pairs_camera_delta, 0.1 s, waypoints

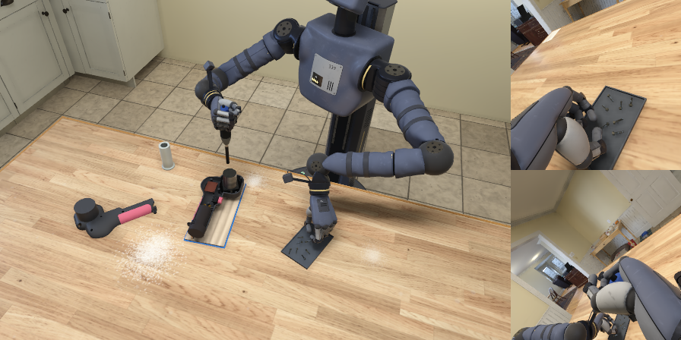R -34 -152 1156, 90 32 -31, -44 56 -70, 0, tips 36 65 102, 20 39 68, 5 37 69, -9 33 68, -21 29 65. L 168 202 1208, -17 76 62, -28 -65 71, 3, tips 18 -34 107, 18 -61 108, 6 -44 74, -10 -41 66, -21 -39 59. Base. Camera 1016, 0 -71 -70

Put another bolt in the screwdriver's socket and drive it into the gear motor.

R: position x=+0 y=+0 z=+0 rotation rx=+0.4 ry=+0.2 rz=-0.2 thumb thumb_x=-2 thumb_y=+9 thumb_z=-6 index index_x=+0 index_y=+7 index_z=-15 middle middle_x=+0 middle_y=+7 middle_z=-16 ring ring_x=+0 ring_y=+7 ring_z=-22 little little_x=-1 little_y=+11 little_z=-16 | L: position x=-1 y=+6 z=+4 rotation rx=+0.1 ry=-0.3 rz=+0.2 grip=+1 thumb thumb_x=+0 thumb_y=+0 thumb_z=-1 index index_x=+0 index_y=+0 index_z=+1 middle middle_x=+0 middle_y=+0 middle_z=+0 ring ring_x=+0 ring_y=+0 ring_z=+0 little little_x=+0 little_y=+0 little_z=+0 | base forward=+0 left=+0 turn_left=+0.0
